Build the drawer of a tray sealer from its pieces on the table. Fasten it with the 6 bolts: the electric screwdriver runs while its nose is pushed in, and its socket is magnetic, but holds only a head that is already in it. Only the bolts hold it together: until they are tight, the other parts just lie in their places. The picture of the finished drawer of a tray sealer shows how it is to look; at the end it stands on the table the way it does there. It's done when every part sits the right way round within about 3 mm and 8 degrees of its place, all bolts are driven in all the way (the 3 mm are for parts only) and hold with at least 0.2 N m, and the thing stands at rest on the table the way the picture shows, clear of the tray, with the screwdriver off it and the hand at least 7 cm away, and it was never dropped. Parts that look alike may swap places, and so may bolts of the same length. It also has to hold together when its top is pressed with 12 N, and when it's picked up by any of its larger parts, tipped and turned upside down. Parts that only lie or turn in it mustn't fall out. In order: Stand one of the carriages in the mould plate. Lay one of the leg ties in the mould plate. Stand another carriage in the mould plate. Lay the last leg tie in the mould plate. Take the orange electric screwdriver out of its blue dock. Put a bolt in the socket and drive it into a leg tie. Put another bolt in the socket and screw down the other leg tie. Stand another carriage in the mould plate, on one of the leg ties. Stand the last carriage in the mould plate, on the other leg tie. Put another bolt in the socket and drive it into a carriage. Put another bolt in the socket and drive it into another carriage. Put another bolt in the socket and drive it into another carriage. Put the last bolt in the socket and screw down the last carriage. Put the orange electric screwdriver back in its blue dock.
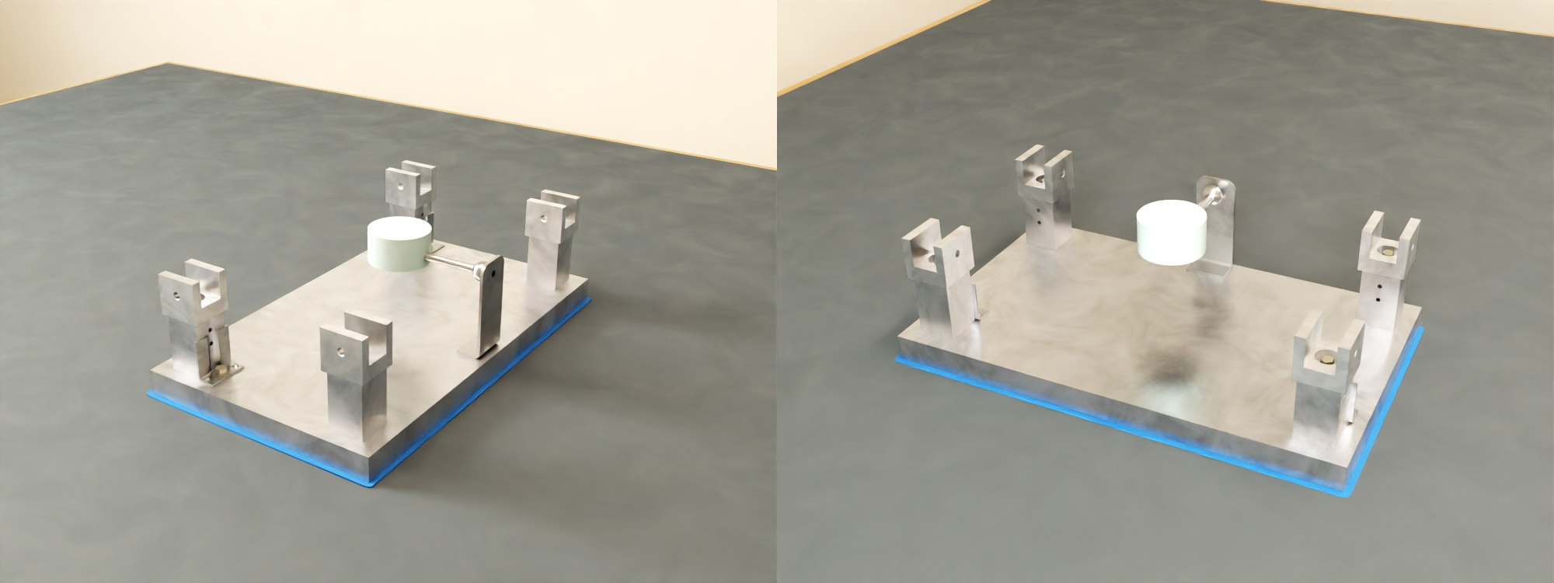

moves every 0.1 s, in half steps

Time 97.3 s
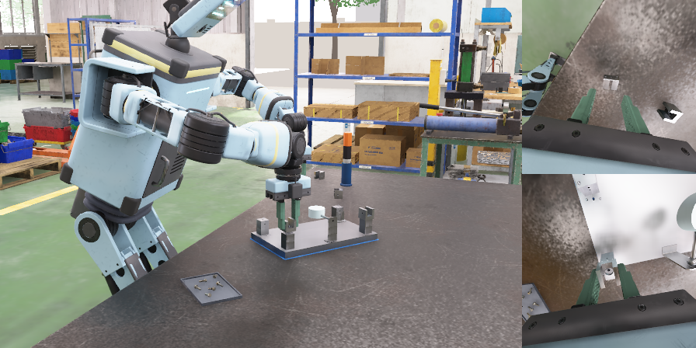C513 R517624616501600500587499549031e469555557 L531632767502600496599498512045e478543816

L496540537513478506500
L498532513504492502500
L499516503
hold
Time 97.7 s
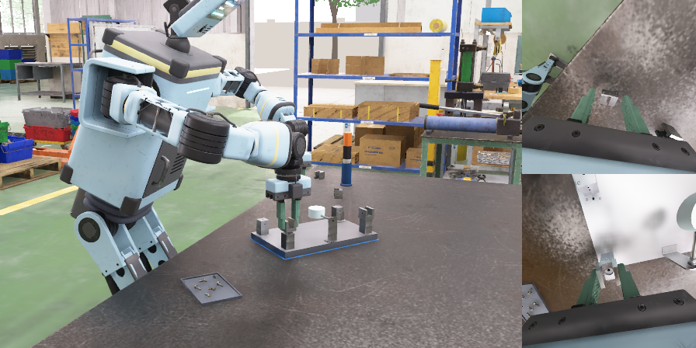C513 R517624616501600500587499549031e469555557 L530637770500600499598500518045e480544815

hold
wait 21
L501504502
R499502498 L503512501
R499506498 L503518501
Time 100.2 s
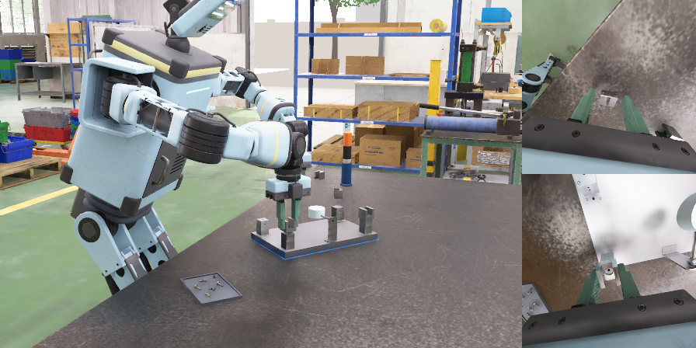C513 R517624616501600500587499549031e469555557 L531638770500600499598500518045e481544815

R499506498499500503500 L502518499
L500514500
R500500500500500500500 L501510502
R500502500 L501508502
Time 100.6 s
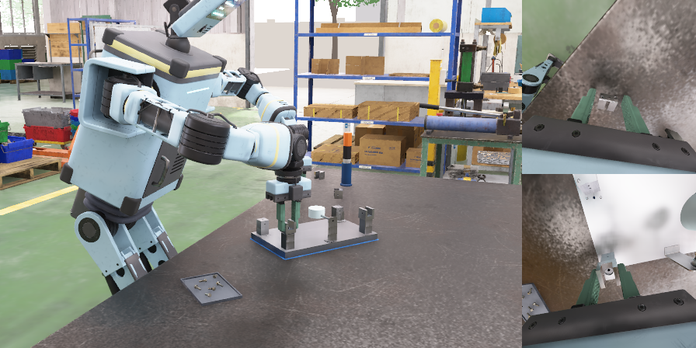C513 R517625616500600499587500549031e469555558 L531642770500600499598500518045e483545814

R500504500 L500504500
R500504500 L499502498503500501460
L499500498503500501460
R499502498 L500500500500500500462
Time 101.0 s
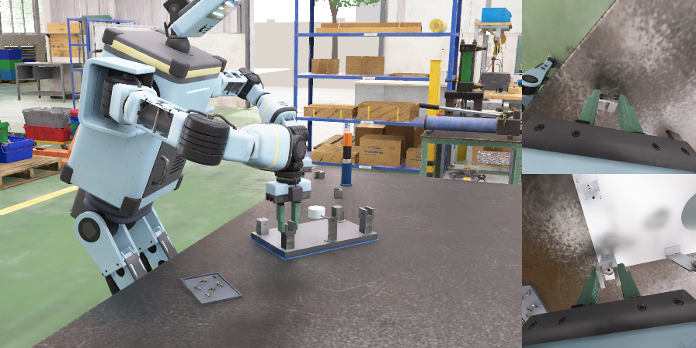C513 R517626616500600500587500549031e469556558 L531642770500600501598500518031e484545814

hold
hold
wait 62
R499502498500500500514
hold
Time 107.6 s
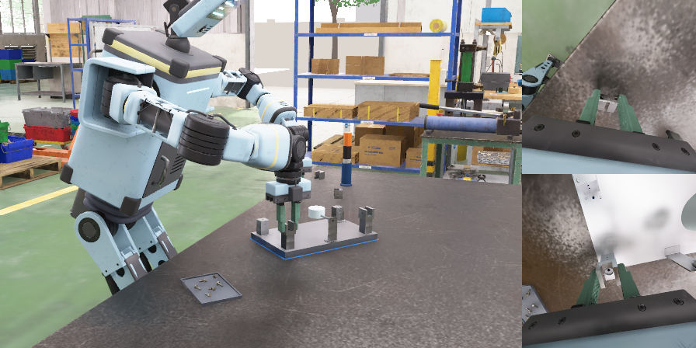C513 R517626616500600500587500549032e469556558 L531642770500600500598500518030e483545814

hold
hold
L499488498
L500468493498500501500
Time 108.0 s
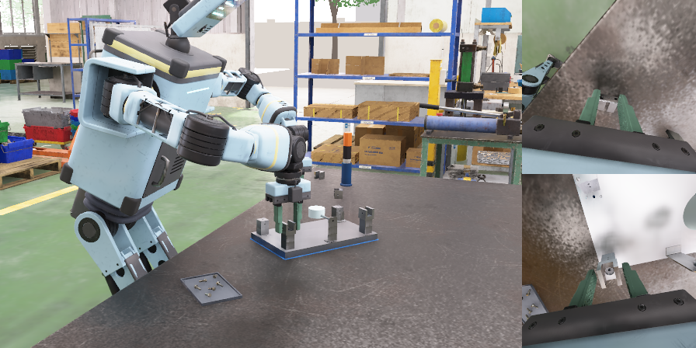C513 R517626616500600500587500549045e469556557 L531641770500600500598500518030e483545814

L502454471490504503500
L503454438478508506500
L504462412470512508500
L509470396463514508500
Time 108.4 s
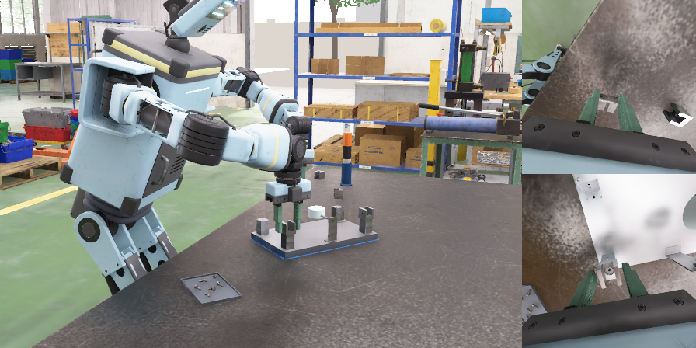C513 R517626616500600500587500549045e469556557 L531632758496599486599506512030e484544814

R500488500 L509474388460514507500e543496478
R500466500 L507476389460514507500
R505448509504504500500 L508474391460514507500
R512440528511514498500 L506476390459512505500
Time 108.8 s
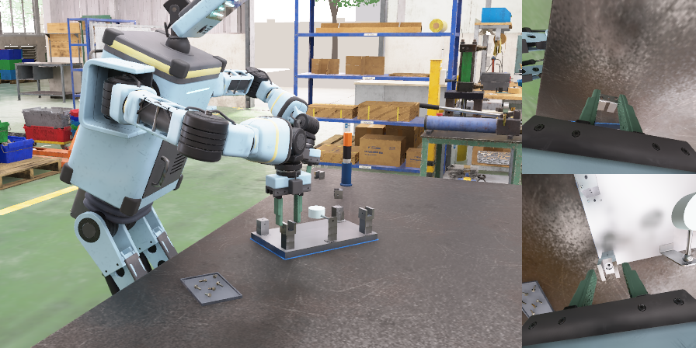C513 R517620616500600501588499548045e469553557 L533626733488590458599513498030e493544808

R522442554523526496500 L508476391460512502500
R533450580535538496500e511498512 L509474393460512502500
R540456593542544497500 L509472393460510502500
R542456596546546499500 L509470393459510501500
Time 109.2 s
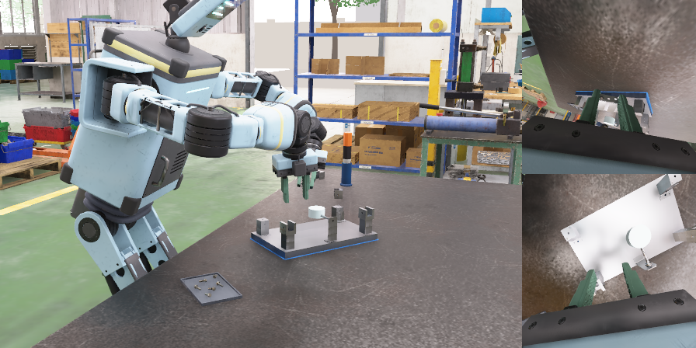C513 R524608632507597524597488522045e472552560 L536620709481574435598512486030e503547800

R539456595549546504500 L510470394459510501500
R539456595550544506500 L513470400459508501500
R538464594546540508500 L513470402459506501500
R537476592543534510500 L510470402458506499500
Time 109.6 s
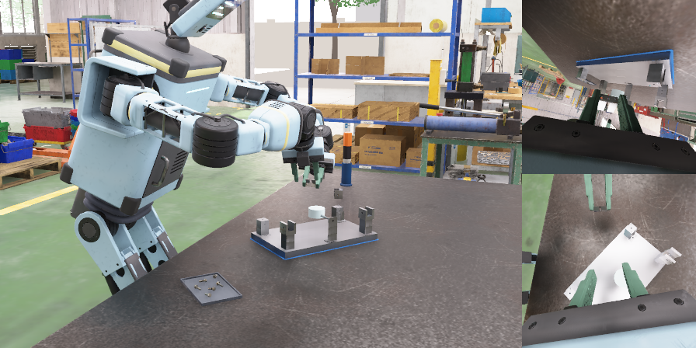C513 R532599653515584553599492485045e475559565 L538613687476550417597507476030e510557791

R531492577533524509500 L505474414464504498500
R518512552519514505500e513520527 L503482438474502499500
R507518528 L501490462486502499500
R502510511 L500496484493500500500
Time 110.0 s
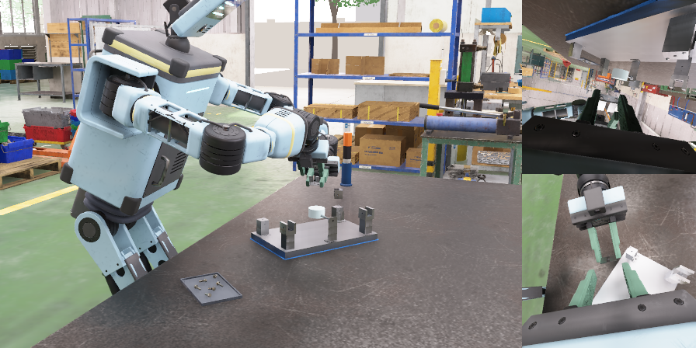C513 R537600666518575563596500472045e478563571 L539609672474533409596500472030e513565783

R501502502
hold
hold
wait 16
R501504502
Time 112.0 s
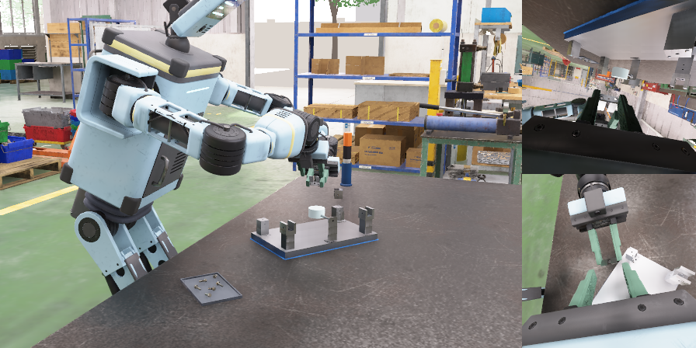C513 R537600666519575563596499472045e478563571 L539609672474532409596500473030e513566783

R503514510
R504522519
R505524520
R506520515
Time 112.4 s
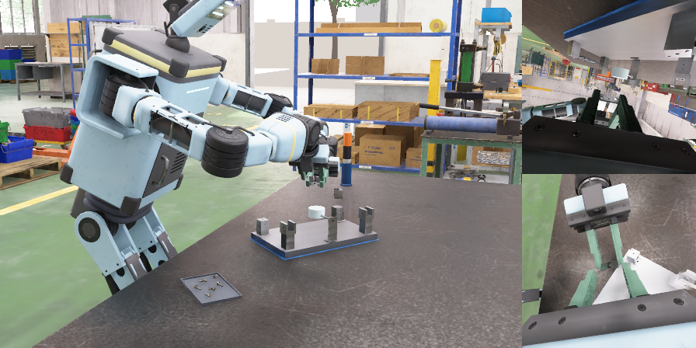C513 R538604669518575563596499473045e480566574 L539609672474532409596500473030e513566783

R503512510
R503506505
hold
hold
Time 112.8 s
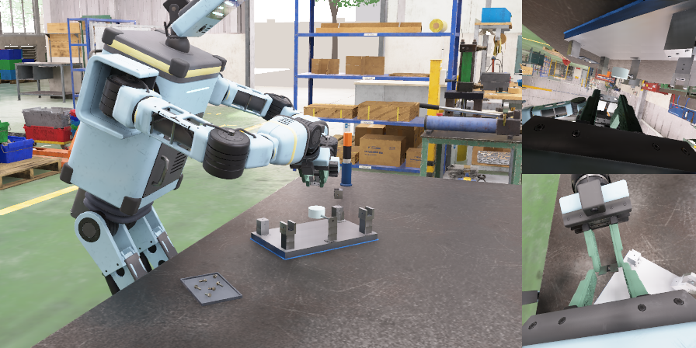C513 R539606670519575563596499473045e480566576 L539609672474532409596500473030e513566783

R500500500500500500460
R500500500500500500460
R500500500500500500460
R500500500501498502469
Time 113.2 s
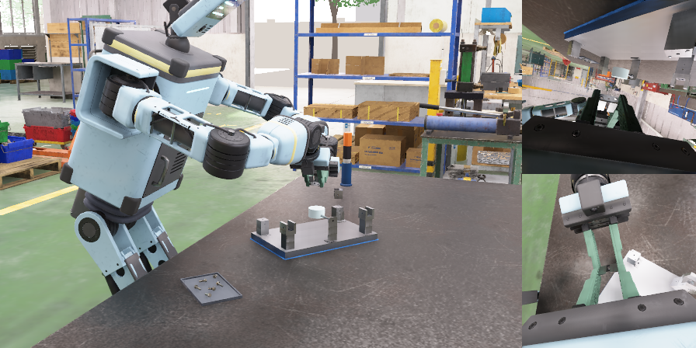C513 R539606670518575563596499473030e480566576 L539609672474532409596500473030e513566783

hold
R500500500500500500500
hold
hold
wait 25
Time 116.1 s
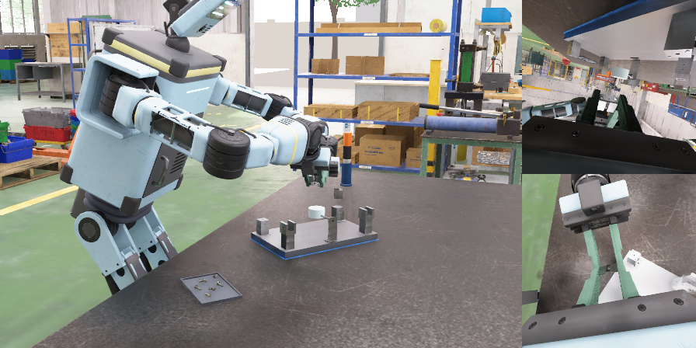C513 R539606670518575563596500473030e480567576 L539609672474532409596500473030e513566783

L500500500500502500515
hold
hold
hold
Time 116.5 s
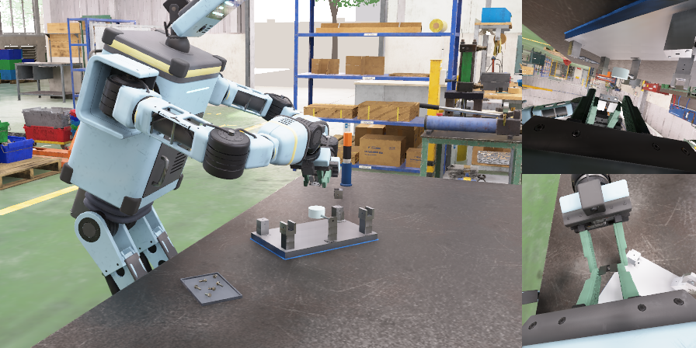C513 R539606670518575563596500473030e480567576 L539609672473532409596500472045e513566782

L503496510
L508492526
L515486547502500496500
L519482565507502489500
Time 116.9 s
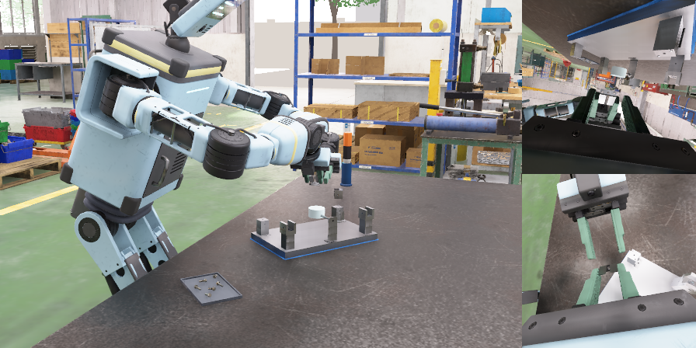C513 R539606670518575564596500473030e480567576 L542607679474534410596498472045e512564786

R492504493495496499500 L526482580513506483500
R477510481485488495500 L530486591517508478500
R461518465472480491500 L533484597520510475500e481452539
R444524451462470490500 L532484599522510474500
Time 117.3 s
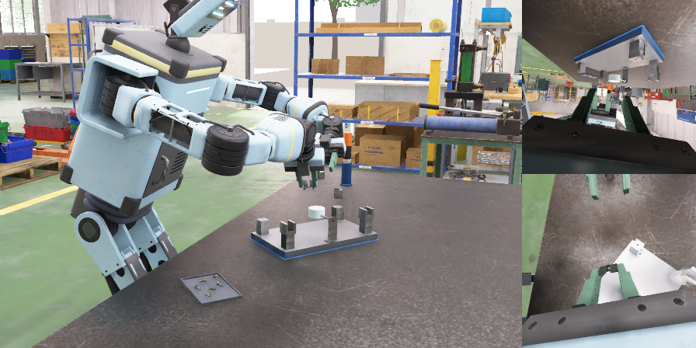C513 R532609665516583553598491485030e480564573 L548603700476550417593486465045e507555795

R432526442456462491500 L532482599522512474507
R429524437455460494500 L532482599523514475500
R427526438454458497500 L531482598523514475500
R427524438455454498500 L530482596523516475500
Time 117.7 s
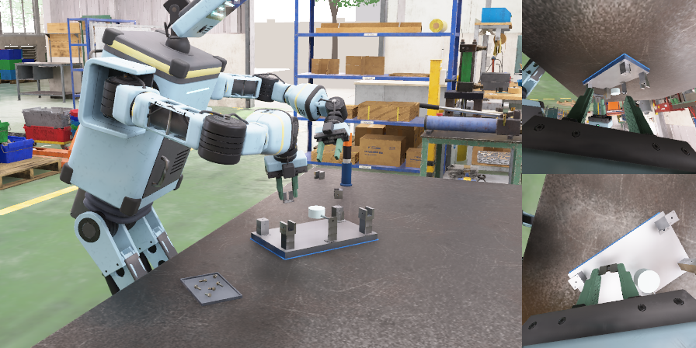C513 R517614651508596526597487520030e478557568 L555599722480568429585476453052e502548801

R428524440457454502500e504466495 L532482595522516478500
R435526443460458507500 L535484596522516478500
R449528456467466507500 L536482597525518479500
R472532475481480504500 L534480598525520479500e498478504
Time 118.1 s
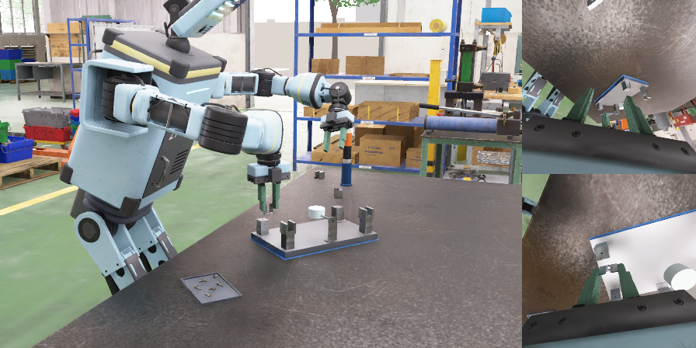C513 R504620641501600501587499548030e479552568 L562595743484582445573472438052e500544803

R489526488492492502500 L534480598523520480500
R495512496 L534478598524520481500
L536478597525520483500
L538480598525520483500
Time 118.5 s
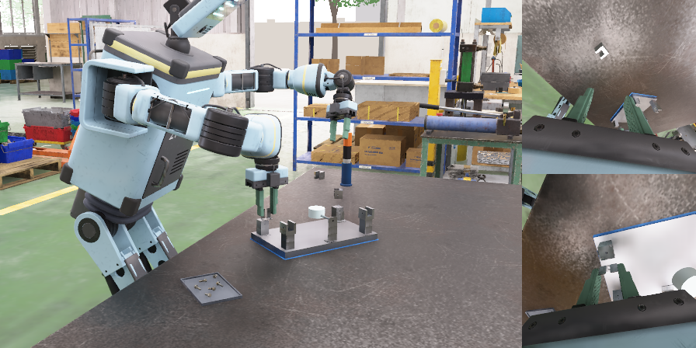C513 R503622640500600499587500550030e479553568 L570590766489592462559476423052e500540803

L537482599525522483500
L535480600526522485500
L535480600527522487500
L536478597527522487500e518480483
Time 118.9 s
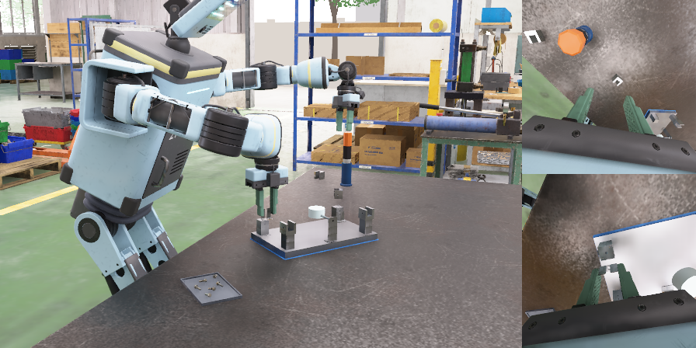C513 R503622640500600500587500550030e479553568 L577586788495598482543486411052e502538801

L535482596526522489500
L534488594526522489500
L525508575523518491500
L516522544513510495500
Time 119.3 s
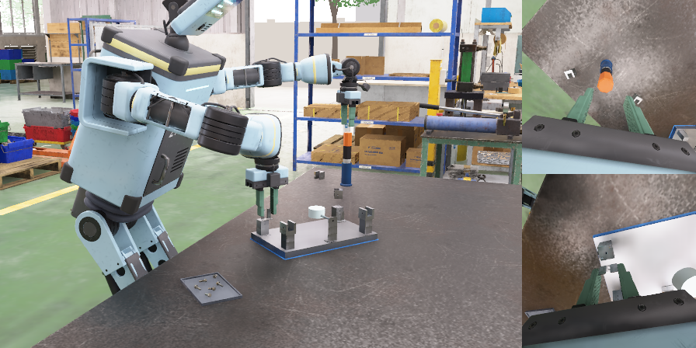C513 R504622640500600500587500550030e479552568 L583585806500600499530499404052e506535797

L506528518506504499500
L503516505
hold
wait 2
L502500499
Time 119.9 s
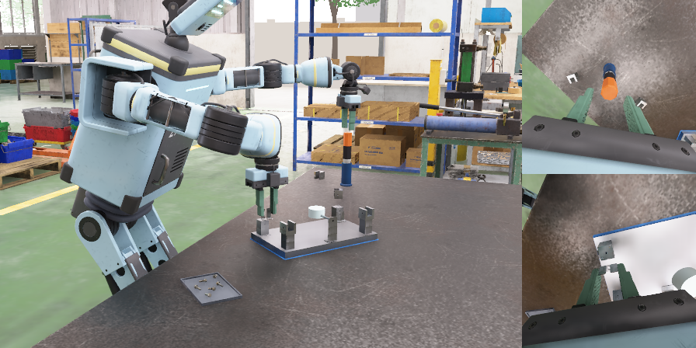C513 R503622640500600500587500550030e479552568 L583588807500600501529501404052e507536797

hold
hold
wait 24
R500502500 L500504500
R501512502 L499522498
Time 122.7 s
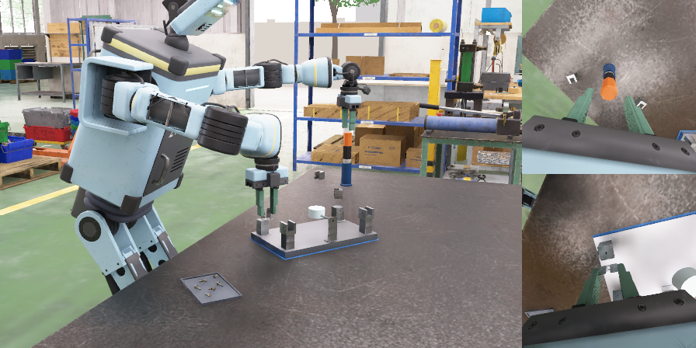C513 R503623640500600500587500550030e479552568 L583588807500600501529501404052e507536797

R499522503 L499542498
R499528503 L500554500
R502530503 L501558502499500498500
R500530504 L500552500
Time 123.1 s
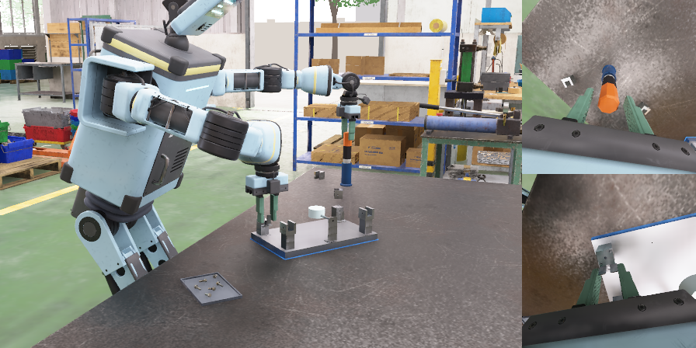C513 R504628640500600500587500550030e479556570 L583599807500600500529500404052e507540797

R498528504 L500542500
R498520501 L500526500
R498514501 L500514500
R499508503 L500506500
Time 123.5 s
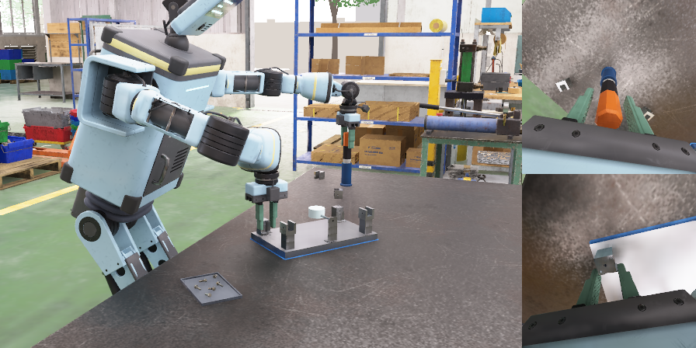C513 R503633641500600500587500550030e479559571 L583605807501600500529500404052e507543797

R499506503 L500504500500500500460
L500502500500500500460
R500502500 L500500500500500500460
R500502500 L500498500500500500468
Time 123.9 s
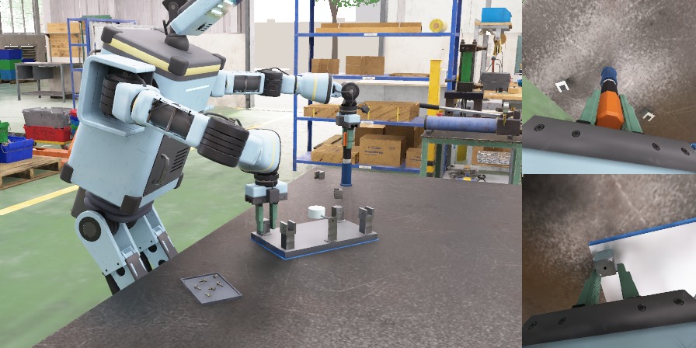C513 R503634641500600500587500550030e479559571 L583606807501600500529500404030e507543797

R500504500
hold
R497502499
R497502499
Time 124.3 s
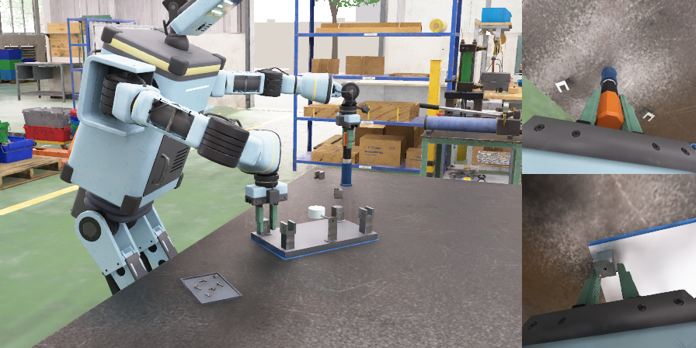C513 R503635641500600499587500550030e479560571 L583606807501600500529500404030e507543797

R499504498
hold
hold
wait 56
R500502500500500500514
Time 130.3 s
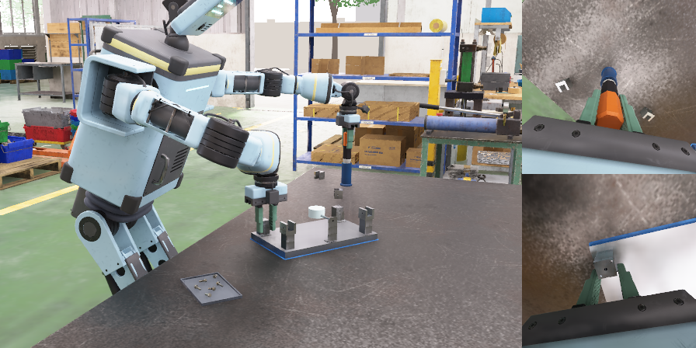C513 R503635641500600500587500550030e479560571 L583606807501600500529500404030e507543797

R500502500500500500512
hold
hold
R499486498 L500488500
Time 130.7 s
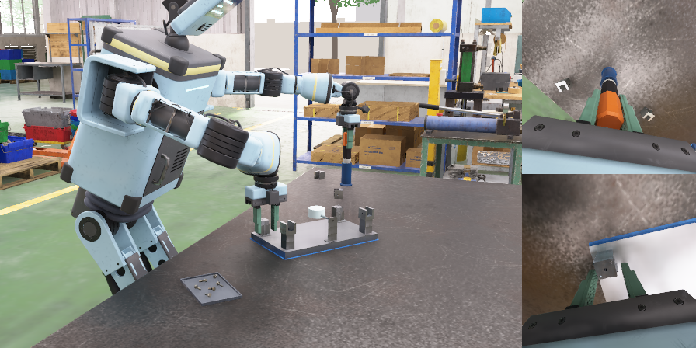C513 R503635641500600500587500550042e479560571 L583606807500600500529500404030e507543797

R499466498500502500500 L499470498
R493456481500514500500 L499450498
R484462452500534500500 L498432501
R474478427500552500500 L497422499
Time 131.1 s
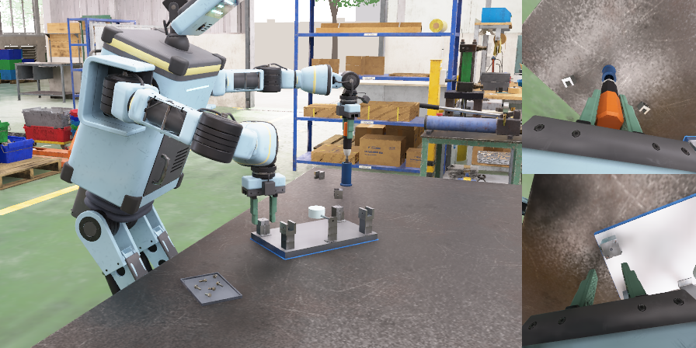C513 R501627634500600500594500534042e475556565 L583594807501600500529500404030e506540798

R469492414500562500500 L499422498
R467504408500566500500e425494430 L502426499
R468508405500568500500 L502426499
R467508403500568500471 L502434499
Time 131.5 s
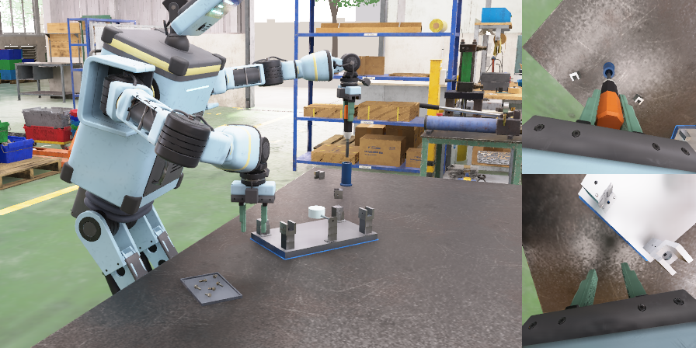C513 R494627613501600500599499483042e459555550 L583578807501600500529500404030e507534797

R465506404501568502500 L500448500
R464508405500568500500 L498468501
R461510409500568500500e406484462
R458510411498568501500 L500498500
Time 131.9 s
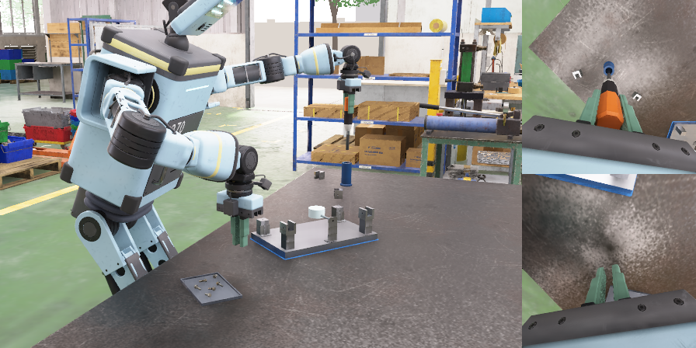C513 R485629593500600500577500436013e438553539 L583572807501600500529500404030e508531795

R454510413498568501500
R444510419500568500500
R436506429500568500500
R433510440500564500500
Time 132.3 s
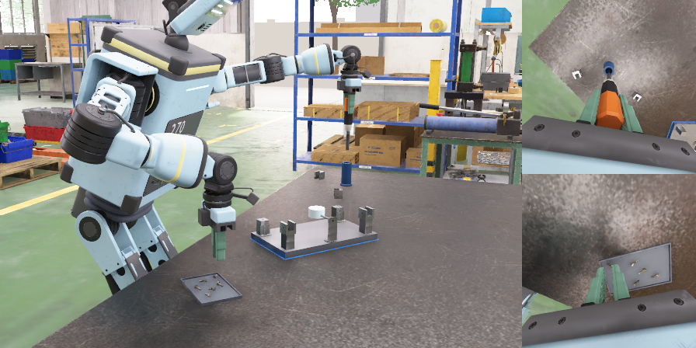C513 R473631576500600500534500406013e416549535 L583572807501600500529500404030e508531795

R431520450500560500500
R444532463500544500500
R470538480500522500500
R491532492
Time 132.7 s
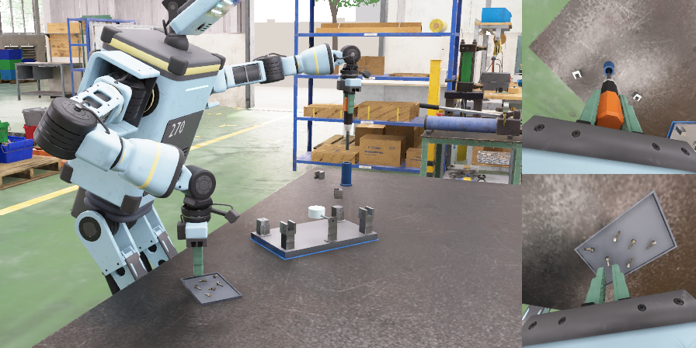C513 R463638569500600500507500400013e404546535 L583572807501600500529500404030e508531795

R499514498500502500500
R500502500
hold
hold
hold
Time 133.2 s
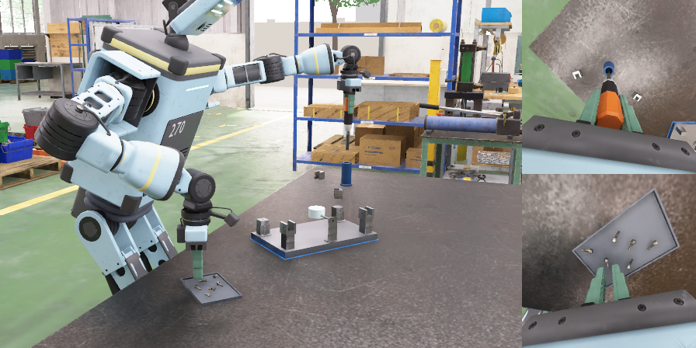C513 R463639569500600500507500400013e404547535 L583572807501600500529500404030e508531795

hold
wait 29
R500502500500504500500
R501504502498508501500
R501506502498512501500
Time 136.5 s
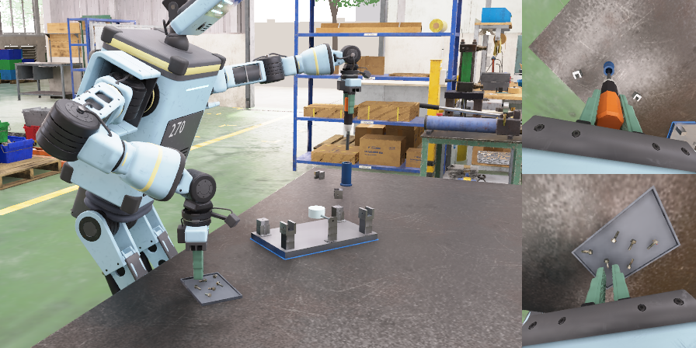C513 R463639569500600499503499400013e405547535 L583572807501600500529500404030e508531795

R499508503500514500500
R498508501
R500510500500504500500
R500510500
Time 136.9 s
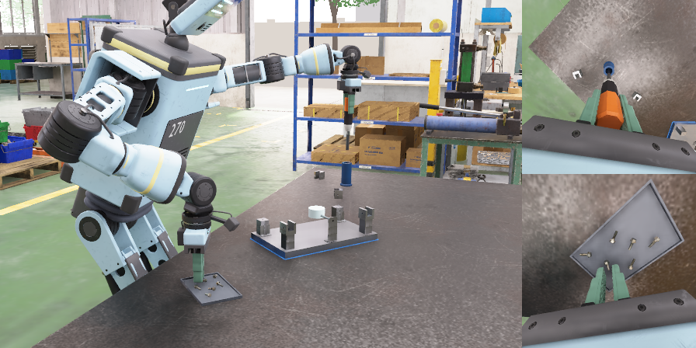C513 R463641569500600499497499400013e406548535 L583572807501600500529500404030e508531795

R500508500
R499506498
hold
hold
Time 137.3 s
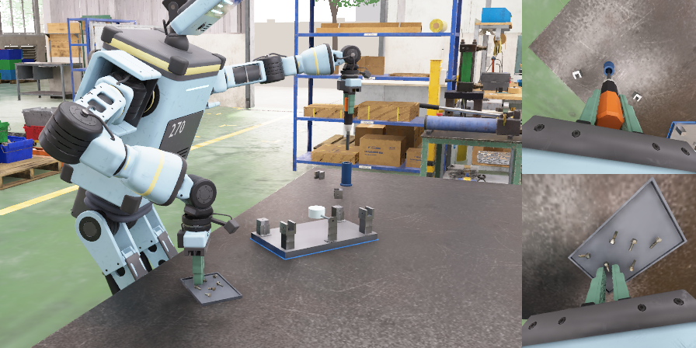C513 R463642569500600499497499400013e406549535 L583572807501600500529500404030e508531795

R500502500500500500487
hold
hold
hold
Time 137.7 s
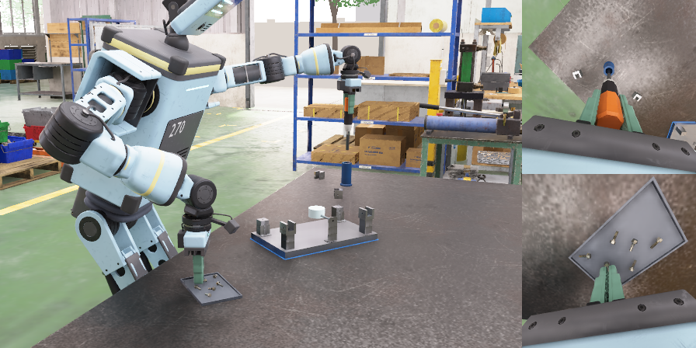C513 R463642569500600499497499400003e406549535 L583572807501600500529500404030e508531795

hold
hold
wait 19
R501492502500498500500 L497498490498500501500
R505472504502496499500 L487500470494500501500
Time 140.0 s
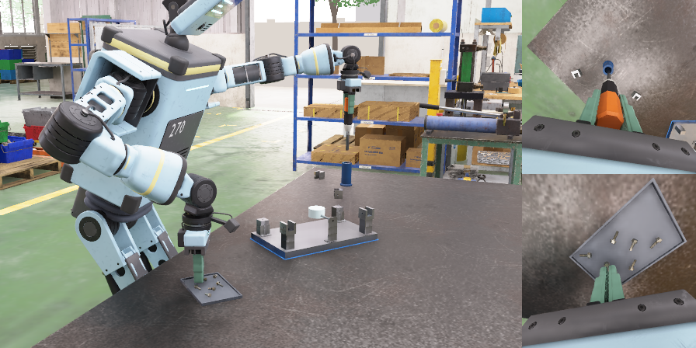C513 R463641570500600500498500400003e406549535 L583572806500600499529499404030e508531795

R521458516504492500500 L474502448490500503500
R548464539510480497500 L461504428486500504500
R570476561515470494500e563512498 L453504411484500505500
R575482574517464493500 L449504405482500506500e466506529
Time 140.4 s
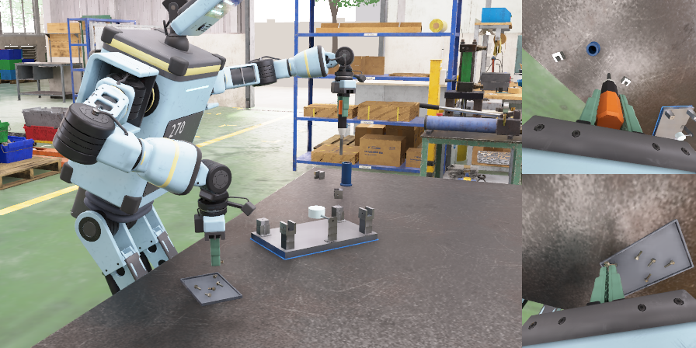C513 R475634580502600508515508401003e413549535 L574574789497599489529490405030e501534802

R570482582517464490500 L448504403482500506500
R564482586518464487500 L450502402482500506500
R555486591516464488500 L449510400482500506500
R555484595515464487500 L452504401482500506500
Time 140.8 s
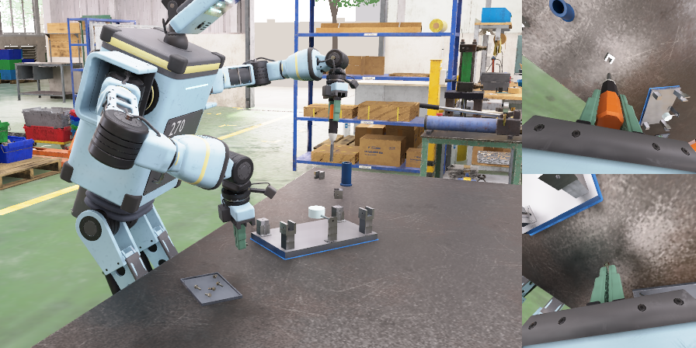C513 R488630599507597522543517411003e429552537 L563575767494597477529479407030e496535806

R552484597517464486500 L453506403482500506500
R547484597516466484500 L453506403481500507500
R547482597515468482500e568518525 L451506404481500507500
R546482596515466482500 L450504402481500504500e498500501
